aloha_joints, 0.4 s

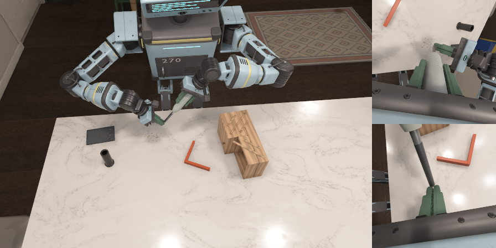R joints 81 55 -65 125 -90 65 -28, 397 -121 169, 0 60 -80, 100 0 1, 2. L joints 112 30 -75 119 -85 70 -91, 396 -18 304, 1 -55 -84, 0 -84 55, 32. Torso joints 434. Base. Camera 1159 -60 1166, -60 4 -80, 8 100 -1
[1.947, 0.523, -1.307, 2.069, -1.481, 1.226, -1.583, 0.29, 1.410, 0.960, -1.139, 2.183, -1.577, 1.134, -0.489, 0.02, 0.434, 0.000, 0.000, 0.000]

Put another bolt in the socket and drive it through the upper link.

[1.938, 0.524, -1.311, 2.068, -1.486, 1.219, -1.585, 0.01, 1.380, 0.986, -1.136, 2.172, -1.528, 1.061, -0.552, 0.00, 0.436, 0.000, 0.000, 0.000]
